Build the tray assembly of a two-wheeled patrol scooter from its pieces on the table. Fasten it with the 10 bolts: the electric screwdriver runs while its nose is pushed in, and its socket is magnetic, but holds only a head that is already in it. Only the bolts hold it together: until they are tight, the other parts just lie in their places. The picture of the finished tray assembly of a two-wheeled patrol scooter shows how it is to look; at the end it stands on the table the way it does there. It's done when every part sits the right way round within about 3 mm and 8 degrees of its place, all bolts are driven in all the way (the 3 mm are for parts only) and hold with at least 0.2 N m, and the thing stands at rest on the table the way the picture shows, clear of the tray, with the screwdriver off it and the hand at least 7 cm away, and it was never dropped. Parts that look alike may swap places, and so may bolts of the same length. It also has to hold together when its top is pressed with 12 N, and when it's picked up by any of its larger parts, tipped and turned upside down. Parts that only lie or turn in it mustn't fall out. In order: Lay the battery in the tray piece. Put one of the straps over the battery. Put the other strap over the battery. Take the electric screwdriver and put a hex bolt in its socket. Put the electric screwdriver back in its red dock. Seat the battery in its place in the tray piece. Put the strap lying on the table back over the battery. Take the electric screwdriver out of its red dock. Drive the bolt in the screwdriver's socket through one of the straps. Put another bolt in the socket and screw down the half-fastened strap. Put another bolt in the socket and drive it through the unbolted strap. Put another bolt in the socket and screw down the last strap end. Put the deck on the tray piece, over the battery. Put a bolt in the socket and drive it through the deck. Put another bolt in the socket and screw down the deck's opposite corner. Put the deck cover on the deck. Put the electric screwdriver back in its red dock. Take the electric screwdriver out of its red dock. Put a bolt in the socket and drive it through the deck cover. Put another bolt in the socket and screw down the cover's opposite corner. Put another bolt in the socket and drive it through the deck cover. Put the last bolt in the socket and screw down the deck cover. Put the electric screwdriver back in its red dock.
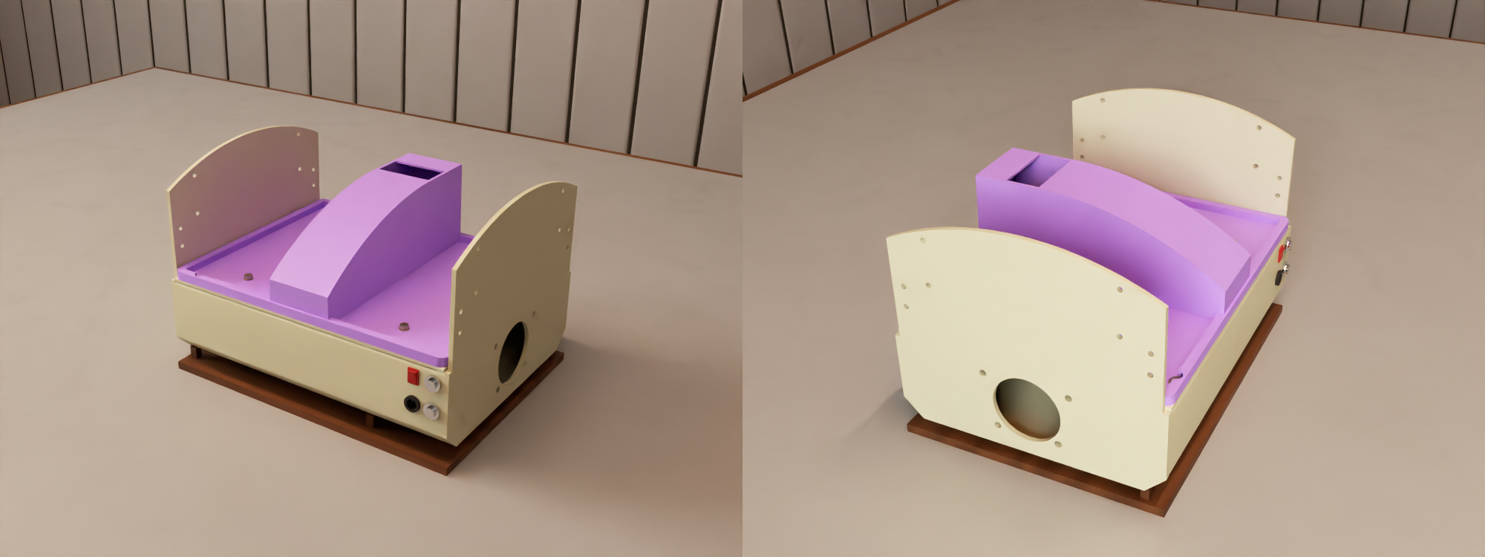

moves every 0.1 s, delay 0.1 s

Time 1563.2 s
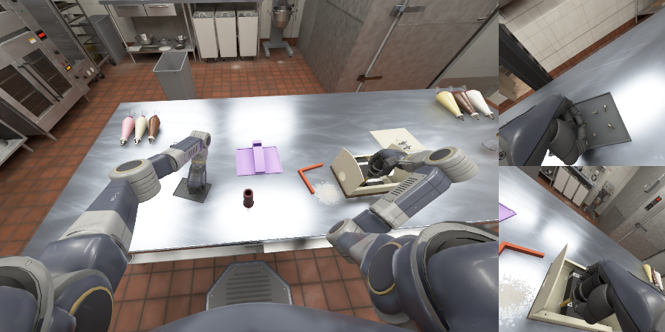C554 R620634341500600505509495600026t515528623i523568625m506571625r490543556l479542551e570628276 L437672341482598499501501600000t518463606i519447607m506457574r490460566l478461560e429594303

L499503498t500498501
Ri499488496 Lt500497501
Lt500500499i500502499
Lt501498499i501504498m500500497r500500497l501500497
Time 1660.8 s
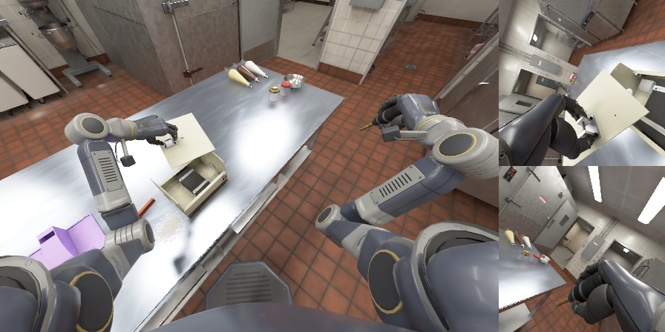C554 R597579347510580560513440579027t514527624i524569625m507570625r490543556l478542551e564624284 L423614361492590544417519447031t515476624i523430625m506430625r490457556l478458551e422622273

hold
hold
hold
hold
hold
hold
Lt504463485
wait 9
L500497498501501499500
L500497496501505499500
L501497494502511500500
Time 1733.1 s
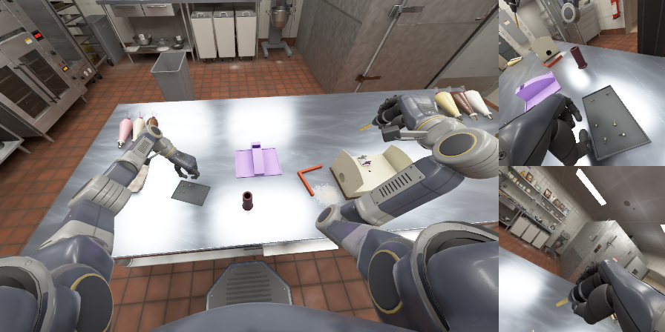C554 R597579347510580560513439578027t515526624i524568625m507569625r490543556l478542551e564624285 L433664349500598482401502513007t518468606i518437608m507457574r490460566l479461559e411597292

Rt504531488
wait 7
Rt503531488
hold
hold
hold
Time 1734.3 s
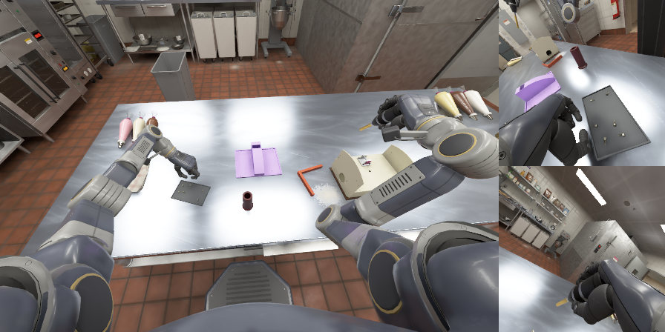C554 R597579347510580560513439578027t514526624i524568625m507569625r490543556l478542551e564624285 L433664349500598482401502513007t518468606i518437608m507457574r490460566l479461559e411597292

hold
L500502496
L501505493500498499500
L501509490500497498500
L501512488500497498500
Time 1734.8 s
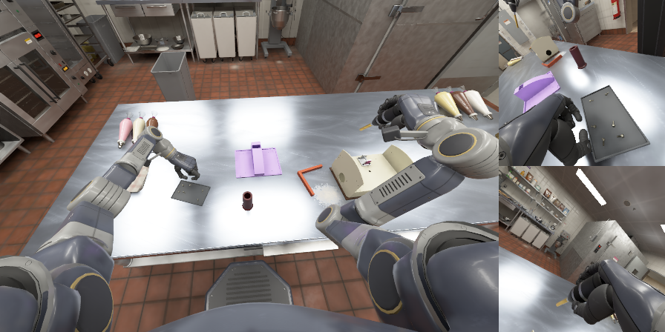C554 R597579347510580560513440579027t514526624i524568625m507569625r490543556l478542551e564624285 L433666347501598482401503511007t518468606i518437608m507457574r490460566l479461559e409599289

L501513490500497499500
L500512495
L500509498
L501506499
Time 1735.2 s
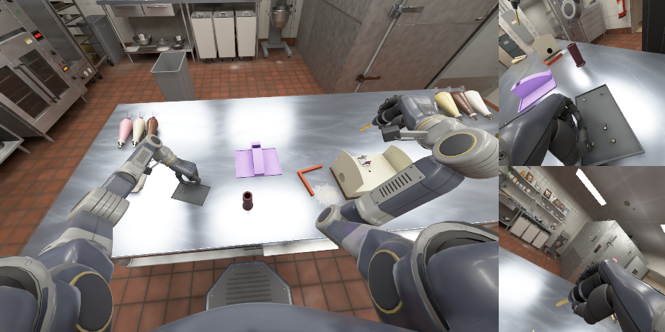C554 R597579347510580560513439578027t514526624i524568625m507569625r490543556l478542551e564624285 L433671344503598481400505508007t518468606i518437608m507457574r490460566l479461559e409602287

L501503499
hold
Lt499501501
Rt504531488
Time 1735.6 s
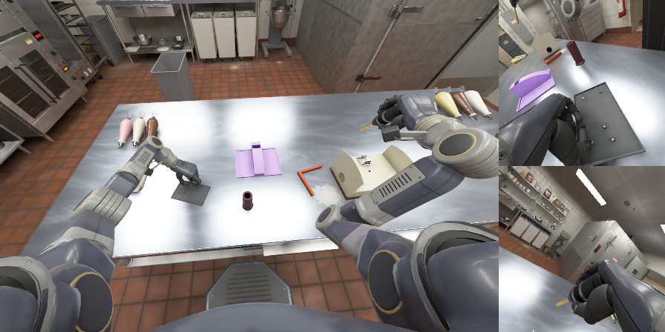C554 R597579348510580560513439578027t514526624i524568625m507569625r490543556l478542551e564624285 L433672345503598482400504508006t518468605i518437608m507457574r490460566l479461559e410602287

hold
Lt499502502
hold
Lt499496501i501505500
hold
L500502498500500499500i500505500
Li500505500
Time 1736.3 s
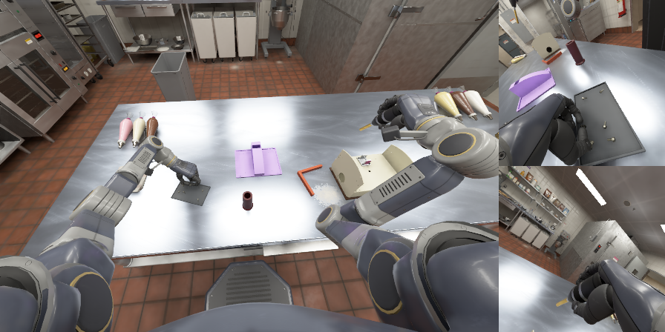C554 R597579348510580560513439578027t514526624i524568625m507569625r490543556l478542551e564624285 L433672345503598482400505508001t518465605i518442608m507457574r490460566l479461559e410602287

L501502498i500505500
L501500498t500499501i501505500
Lt500498501i501504500
Lt500497501
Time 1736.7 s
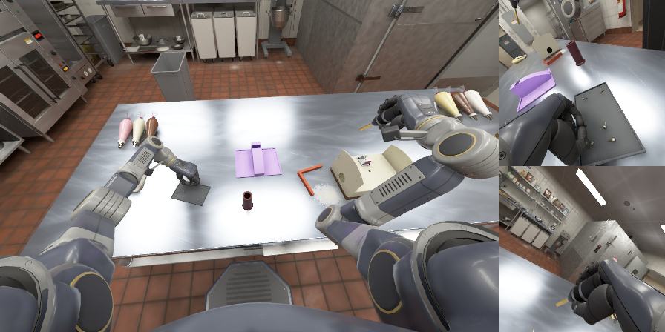C554 R597579348510580560513440579027t514526624i524568625m507569625r490543556l478542551e564624285 L433672345503598482400505508000t518463606i519447608m507457574r490460566l479461559e410603287

L500502498t500497501
Lt500497501
Lt500501500i500502499
Lt500498498i500504497m500500498r500499498l500499498
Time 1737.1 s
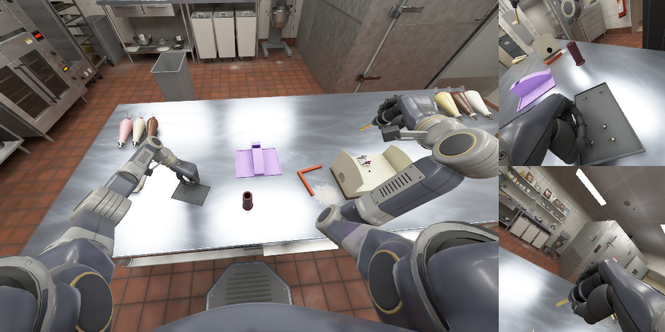C554 R597579348510580560513439578027t514526624i524568625m507569625r490543556l478542551e564624285 L433672345503598482400505508000t518461606i519448608m507457574r490460566l479461559e410602287

Lm500500497r500500497l500500497
Li501504498m500500497
Lm500500497r500500497l501500498
Lm500500497r500500497l501499498
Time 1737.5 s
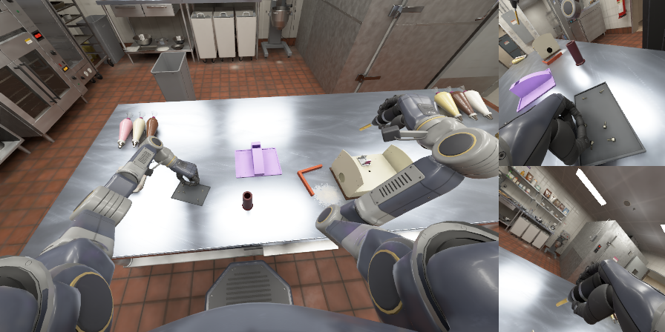C554 R597579348510580560513439578027t514526624i524568625m507569625r490543556l478542551e564624285 L433672345503598482400505508000t518462605i520449607m507456571r490460562l479461556e410603287

Lm500500497l501499498
Lm500500497r500499497l500500498
Lm500500497l500500498
Lm500500497r500499498l500499498
Rm499486495 Lm500499498r500499498
